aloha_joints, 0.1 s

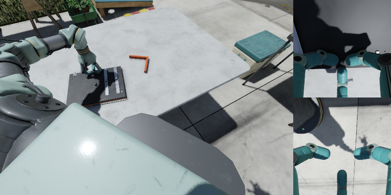R joints 133 66 -126 122 -106 102 -98, 384 -344 1029, 0 0 -100, 43 -90 0, 43, tips 0 -30 133, 26 15 133, -25 14 133. L joints 35 75 -49 80 -127 91 135, 392 586 783, -1 0 -100, -94 33 1, 15, tips 0 15 133, 14 -8 133, -14 -8 132. Torso joints 353. Base. Head 30 59. Camera 83 35 1372, 45 26 -85, 50 -87 0
[0.616, 1.312, -0.855, 1.403, -2.215, 1.584, 2.360, 0.11, 0.000, 0.015, 0.133, 0.014, -0.008, 0.133, -0.014, -0.008, 0.132, 2.325, 1.144, -2.204, 2.122, -1.846, 1.780, -1.705, 0.30, 0.000, -0.030, 0.133, 0.026, 0.015, 0.133, -0.025, 0.014, 0.133, 0.353, 0.000, 0.000, 0.000, 0.523, 1.021]

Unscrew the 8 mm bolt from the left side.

[0.661, 1.322, -0.921, 1.405, -2.191, 1.559, 1.780, 0.11, 0.000, 0.015, 0.133, 0.014, -0.008, 0.133, -0.014, -0.008, 0.132, 2.325, 1.144, -2.204, 2.122, -1.846, 1.780, -1.705, 0.31, 0.000, -0.030, 0.133, 0.026, 0.015, 0.133, -0.026, 0.015, 0.133, 0.353, 0.000, 0.000, 0.000, 0.521, 1.021]
